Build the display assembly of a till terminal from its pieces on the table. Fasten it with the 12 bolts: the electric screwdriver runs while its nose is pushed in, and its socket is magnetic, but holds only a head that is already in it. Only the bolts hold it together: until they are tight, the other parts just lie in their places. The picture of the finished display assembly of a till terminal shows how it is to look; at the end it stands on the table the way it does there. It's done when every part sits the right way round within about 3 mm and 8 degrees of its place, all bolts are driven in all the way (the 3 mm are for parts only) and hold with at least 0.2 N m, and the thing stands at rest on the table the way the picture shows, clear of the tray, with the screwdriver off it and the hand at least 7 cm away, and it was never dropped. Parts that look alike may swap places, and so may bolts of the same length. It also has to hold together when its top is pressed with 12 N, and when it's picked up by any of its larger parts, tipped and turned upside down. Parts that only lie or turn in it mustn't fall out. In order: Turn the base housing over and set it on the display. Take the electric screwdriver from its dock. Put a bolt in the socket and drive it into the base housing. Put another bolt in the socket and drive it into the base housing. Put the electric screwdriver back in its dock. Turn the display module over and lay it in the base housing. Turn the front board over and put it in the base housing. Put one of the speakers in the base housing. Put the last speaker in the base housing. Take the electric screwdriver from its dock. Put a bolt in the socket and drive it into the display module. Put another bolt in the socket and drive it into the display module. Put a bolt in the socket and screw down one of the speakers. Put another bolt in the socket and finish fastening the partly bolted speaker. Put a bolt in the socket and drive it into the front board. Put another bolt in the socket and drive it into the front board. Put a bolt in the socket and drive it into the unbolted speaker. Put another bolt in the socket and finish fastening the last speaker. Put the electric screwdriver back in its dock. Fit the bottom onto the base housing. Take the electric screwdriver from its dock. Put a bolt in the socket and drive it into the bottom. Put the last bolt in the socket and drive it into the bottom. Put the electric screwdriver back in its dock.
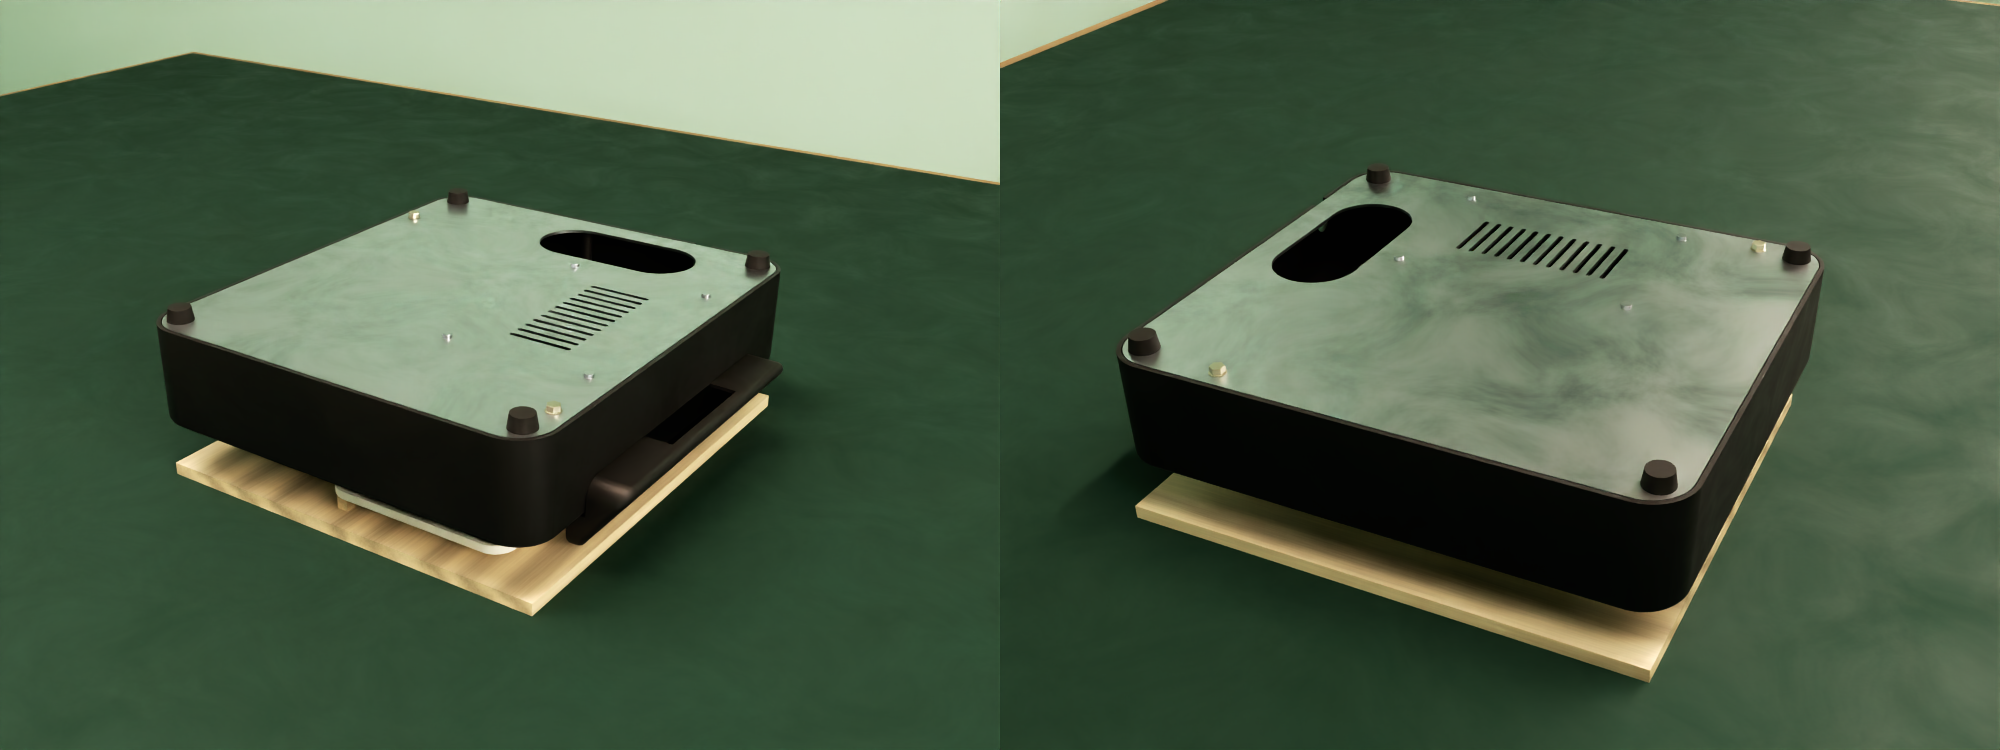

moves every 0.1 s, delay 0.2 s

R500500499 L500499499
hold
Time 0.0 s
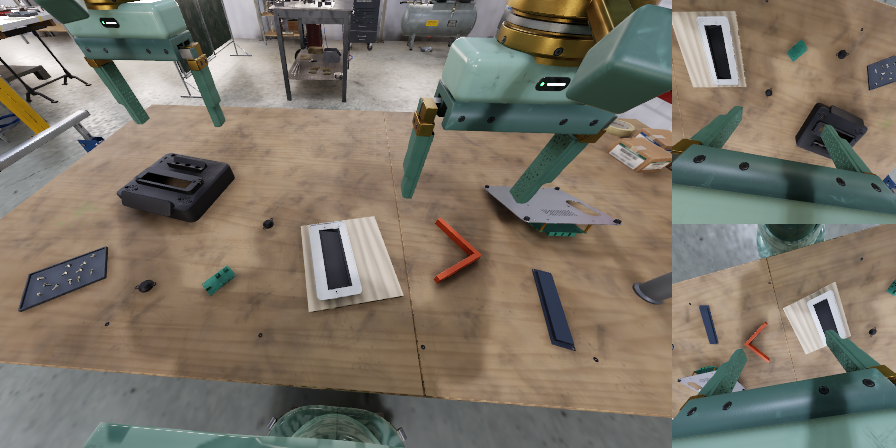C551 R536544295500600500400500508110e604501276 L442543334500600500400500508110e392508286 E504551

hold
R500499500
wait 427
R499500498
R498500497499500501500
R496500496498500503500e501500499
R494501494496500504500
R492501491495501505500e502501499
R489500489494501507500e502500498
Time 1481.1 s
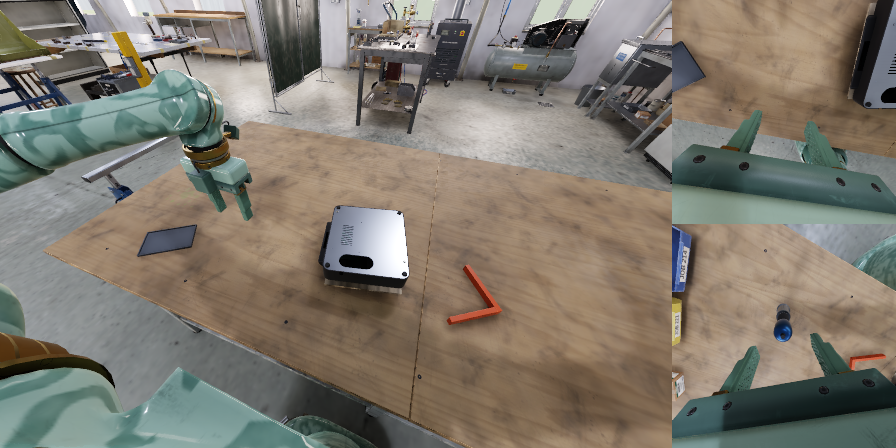C546 R673572255500600499403499475072e633533197 L449586341499600499592501460060e387537305 E523547

hold
hold
hold
hold
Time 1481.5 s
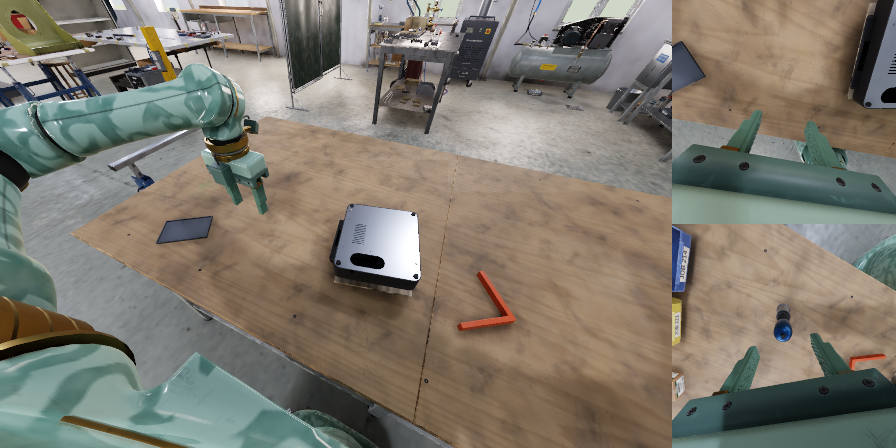C547 R674571247500600499402499479072e631533192 L453585343499600499590501456060e390537310 E525547

hold
hold
hold
hold
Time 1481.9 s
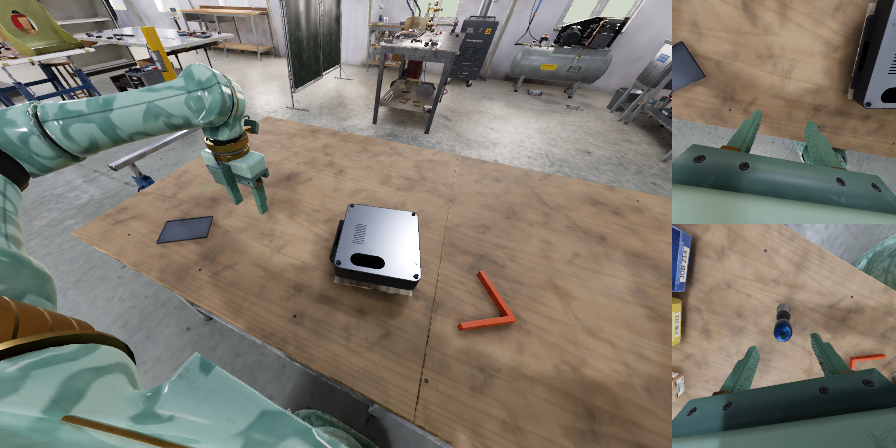C547 R674571247500600499402499479072e631533192 L454585343499600499590501456060e390537310 E525547

hold
hold
hold
hold
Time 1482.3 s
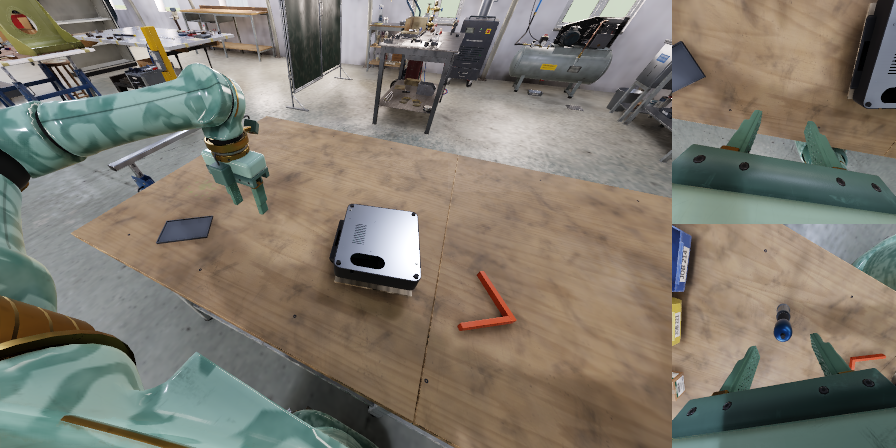C547 R674571247500600499402499479072e631533192 L454585343499600499590501456060e390537310 E525547

done
